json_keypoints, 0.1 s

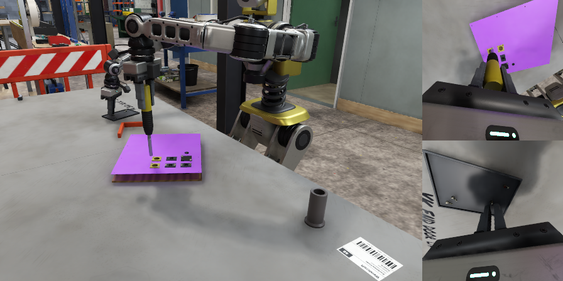R 446 -533 22, 11 -12 -99, 71 70 -1, 8. L 510 81 227, 0 0 -100, -87 -50 0, 30. Base. Camera 836 921 485, -50 -77 -39, -84 55 0
{"right": {"points": [432.7, -519.3, 140.6, 435.7, -543.3, 22.3, 455.9, -523.3, 22.1]}, "left": {"points": [509.9, 81.3, 346.9, 487.9, 68.5, 227.0, 531.4, 93.6, 226.8]}, "base": [0.0, 0.0, 0.000]}

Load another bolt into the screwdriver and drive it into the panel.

{"right": {"points": [432.5, -518.1, 135.1, 435.5, -542.4, 16.8, 456.1, -521.7, 16.6]}, "left": {"points": [509.7, 81.3, 347.9, 492.0, 70.9, 228.0, 527.0, 91.2, 227.9]}, "base": [-0.2, 0.0, 0.000]}
